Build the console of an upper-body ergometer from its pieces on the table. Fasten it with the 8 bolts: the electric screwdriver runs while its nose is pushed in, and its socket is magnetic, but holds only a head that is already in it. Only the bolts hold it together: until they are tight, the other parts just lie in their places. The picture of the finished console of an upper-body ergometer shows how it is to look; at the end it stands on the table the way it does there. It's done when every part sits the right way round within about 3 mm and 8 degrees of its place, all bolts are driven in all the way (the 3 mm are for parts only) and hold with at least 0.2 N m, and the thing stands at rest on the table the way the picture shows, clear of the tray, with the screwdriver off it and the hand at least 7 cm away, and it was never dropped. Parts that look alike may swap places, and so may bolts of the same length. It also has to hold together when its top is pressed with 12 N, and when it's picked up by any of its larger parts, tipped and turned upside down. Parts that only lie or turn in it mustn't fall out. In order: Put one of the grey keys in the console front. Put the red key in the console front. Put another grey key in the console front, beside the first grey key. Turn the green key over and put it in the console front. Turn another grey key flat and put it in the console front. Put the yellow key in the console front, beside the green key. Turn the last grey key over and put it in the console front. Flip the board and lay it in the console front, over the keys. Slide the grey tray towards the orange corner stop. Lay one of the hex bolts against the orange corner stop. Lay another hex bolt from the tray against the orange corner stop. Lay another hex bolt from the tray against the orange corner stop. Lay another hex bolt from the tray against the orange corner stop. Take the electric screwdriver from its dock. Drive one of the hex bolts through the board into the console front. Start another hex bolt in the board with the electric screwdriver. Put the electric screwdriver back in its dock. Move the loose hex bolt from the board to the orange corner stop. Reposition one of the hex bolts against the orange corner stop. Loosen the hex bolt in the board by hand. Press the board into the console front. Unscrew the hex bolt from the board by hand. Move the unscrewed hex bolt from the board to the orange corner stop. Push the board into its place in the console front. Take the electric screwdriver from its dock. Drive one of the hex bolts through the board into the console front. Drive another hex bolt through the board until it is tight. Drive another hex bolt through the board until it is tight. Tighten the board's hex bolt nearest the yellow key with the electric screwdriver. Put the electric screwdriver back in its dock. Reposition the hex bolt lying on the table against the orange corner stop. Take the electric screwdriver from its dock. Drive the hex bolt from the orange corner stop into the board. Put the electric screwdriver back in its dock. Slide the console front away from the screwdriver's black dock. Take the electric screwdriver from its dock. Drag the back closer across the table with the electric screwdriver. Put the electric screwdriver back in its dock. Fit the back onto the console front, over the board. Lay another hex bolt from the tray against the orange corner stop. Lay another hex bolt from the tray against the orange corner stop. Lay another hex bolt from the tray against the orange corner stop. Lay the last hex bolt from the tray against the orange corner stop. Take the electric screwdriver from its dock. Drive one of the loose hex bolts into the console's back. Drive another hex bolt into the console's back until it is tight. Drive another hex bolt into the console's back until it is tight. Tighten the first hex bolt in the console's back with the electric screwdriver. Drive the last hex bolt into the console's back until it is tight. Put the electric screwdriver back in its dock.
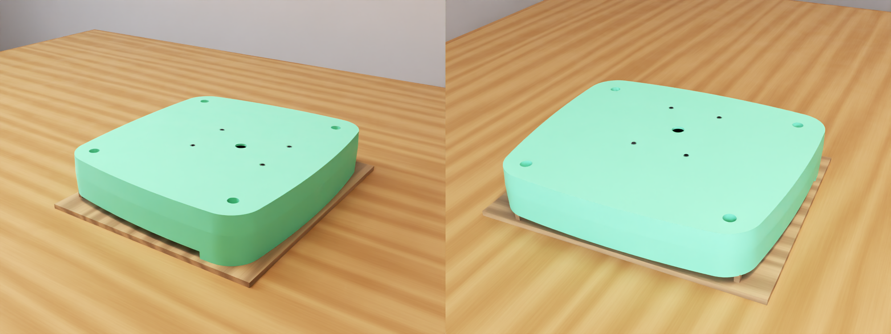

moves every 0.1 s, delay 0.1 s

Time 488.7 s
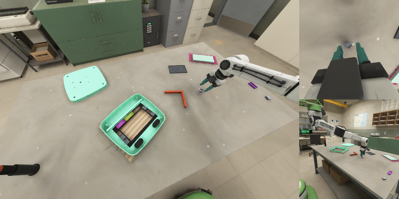C556 R588637363478597510454480587044e617554276 E480556

R500497501500472488500
R500496501499472488500
R500497501498473488500e489486516
R500497501498476490500
R501497501498482493500
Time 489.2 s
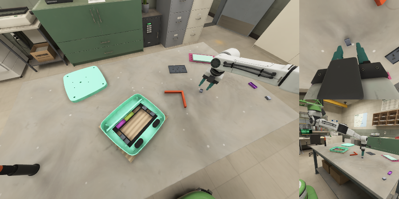C556 R588636364494600502418494557044e612550283 E480556

R501498500499489495500
hold
hold
hold
hold
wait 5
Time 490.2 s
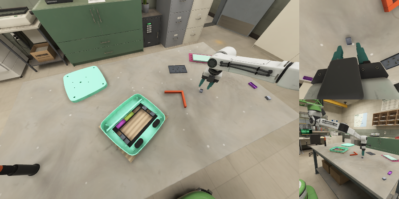C556 R588635364500600501411499546044e610547285 E480556

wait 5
R499504499500500500486
R499513498
R498519497
R499518497
R499515498
R500513500
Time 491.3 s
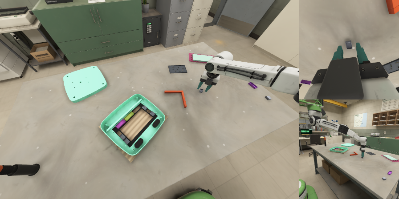C556 R588642362500600500411500546034e609552285 E480556

R500509500
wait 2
R500500500
hold
R500500500500500500479
hold
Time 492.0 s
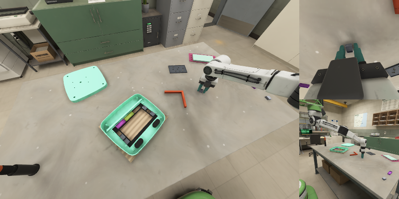C556 R588646363500600501411499546030e608554285 E480556

hold
hold
hold
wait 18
R500498500
R500489500e503491501
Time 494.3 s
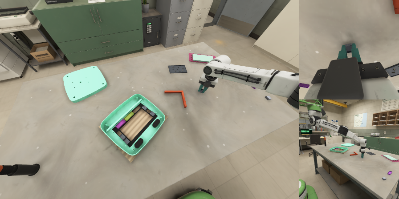C556 R588646363500600501411499546019e608554285 E480556

R499477499
R490469495499496500500
R478468489498491501500
R465473485498486501500e505482501
R457480482498483501500
